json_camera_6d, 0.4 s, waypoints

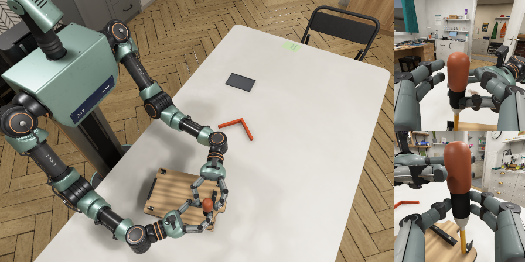R 30 270 878, 92 -34 19, 38 74 -55, 22, tips 0 -18 144, 12 21 146, -12 21 146. L 34 234 842, -20 80 -57, -98 -14 15, 45, tips 0 32 145, 12 -31 146, -12 -31 146. Base. Camera 1088, -5 -56 -83
{"right": {"position": [0.030, 0.270, 0.878], "rotation": [-0.042, -0.579, -0.814, 0.384, 0.743, -0.548], "gripper": 0.022, "thumb": [0.000, -0.018, 0.144], "index": [0.012, 0.021, 0.146], "middle": [-0.012, 0.021, 0.146]}, "left": {"position": [0.034, 0.234, 0.842], "rotation": [-0.040, -0.586, -0.810, -0.979, -0.139, 0.149], "gripper": 0.045, "thumb": [0.000, 0.032, 0.145], "index": [0.012, -0.031, 0.146], "middle": [-0.012, -0.031, 0.146]}, "base": [0.000, 0.000, 0.000]}

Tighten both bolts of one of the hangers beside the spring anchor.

{"right": {"position": [0.030, 0.271, 0.878], "rotation": [-0.047, -0.573, -0.818, 0.383, 0.746, -0.545], "gripper": 0.008, "thumb": [0.000, 0.013, 0.128], "index": [0.012, -0.006, 0.135], "middle": [-0.012, -0.006, 0.135]}, "left": {"position": [0.034, 0.234, 0.842], "rotation": [-0.040, -0.585, -0.810, -0.979, -0.140, 0.149], "gripper": 0.038, "thumb": [0.000, 0.028, 0.145], "index": [0.012, -0.027, 0.146], "middle": [-0.012, -0.027, 0.146]}, "base": [0.000, 0.001, 0.000]}
